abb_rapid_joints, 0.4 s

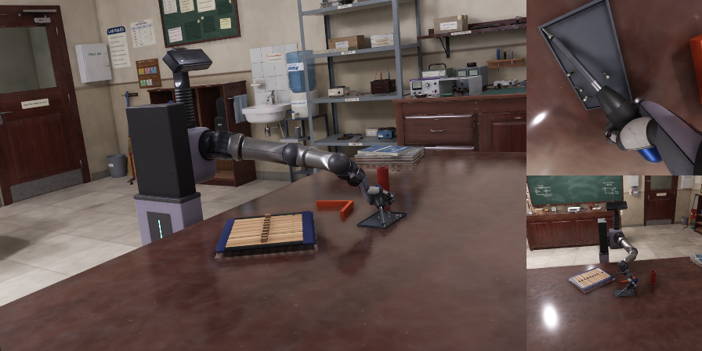R joints 64 63 -76 59 -31 78 -56, 102 -822 52, 44 -88 -15, 15 24 -96, 0, tips 13 41 102, 17 49 103, 4 36 103, -10 45 101. Torso joints 611. Base. Camera -1496 -1586 526, 76 61 -20, 60 -79 -11
MoveAbsJ [64.3,63.4,-76.5,58.6,-31.4,78.2,-55.7], vmax, fine, tool0;
g_MoveTo 0.0;
Set_thumb [13.3,41.1,102.1];
Set_index [17.4,48.8,103.1];
Set_middle [4.0,36.4,103.3];
Set_ring [-9.9,44.9,100.8];
Set_torso [610.8];
Set_base [0.0,0.0,0.0];

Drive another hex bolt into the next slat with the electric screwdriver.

MoveAbsJ [64.1,64.8,-75.9,57.0,-31.7,78.4,-55.8], vmax, fine, tool0;
Set_thumb [11.9,48.4,98.7];
Set_index [17.2,42.2,100.7];
Set_middle [3.7,33.3,101.8];
Set_ring [-9.9,44.8,100.8];
Set_base [-0.1,0.0,0.0];
